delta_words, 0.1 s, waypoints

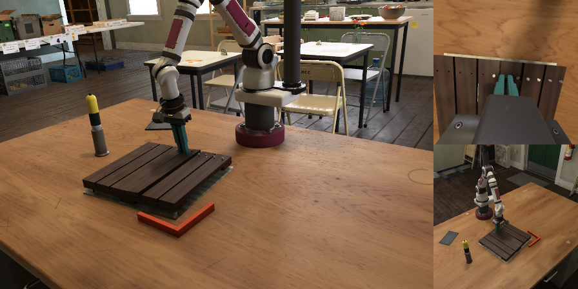R -130 448 1052, 9 98 15, 87 0 -50, 6. Camera 506, -3 38 92, 100 7 0

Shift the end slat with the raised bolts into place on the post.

R away 1 tipaway 0 close 6
